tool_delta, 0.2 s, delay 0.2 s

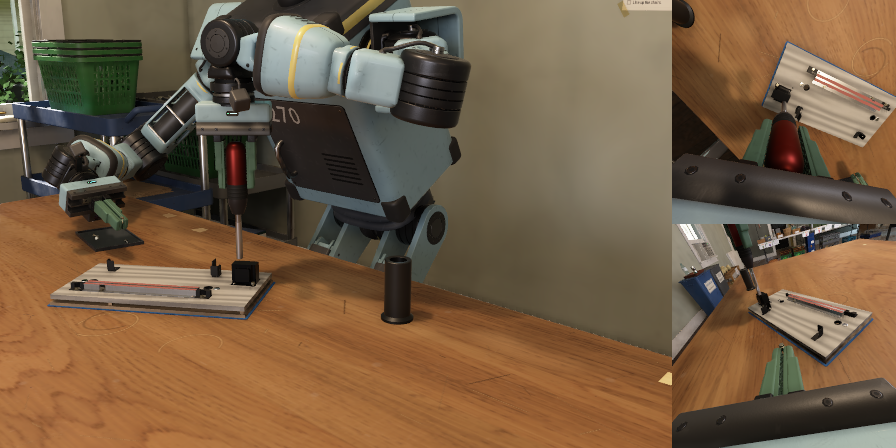R -393 333 1257, 67 35 -66, -70 0 -71, 2. L -156 226 1103, 0 100 1, -100 0 -1, 33. Base. Camera 409, 0 26 97, 100 0 0

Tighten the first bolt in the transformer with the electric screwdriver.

R500500501500500500501 L531476498500501500490 B500500500
